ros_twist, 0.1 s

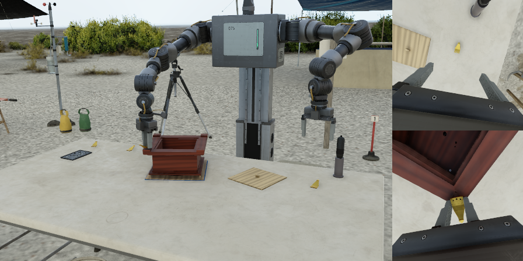R 639 -293 169, 1 0 -100, 42 91 0, 28. L 461 440 238, 0 0 -100, 23 97 0, 110. Base. Camera 2134 657 698, -88 -41 -26, -42 91 -2

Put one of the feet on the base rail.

right_twist: {linear: {x: 0.003, y: -0.005, z: -0.017}, angular: {x: -0.06, y: 0.02, z: 0.00}}
right_gripper: {position: 0.000}
left_twist: {linear: {x: 0.000, y: 0.000, z: 0.000}, angular: {x: 0.00, y: 0.00, z: 0.00}}
left_gripper: {position: 0.110}
cmd_vel: {linear: {x: 0.000, y: 0.000}, angular: {z: 0.00}}
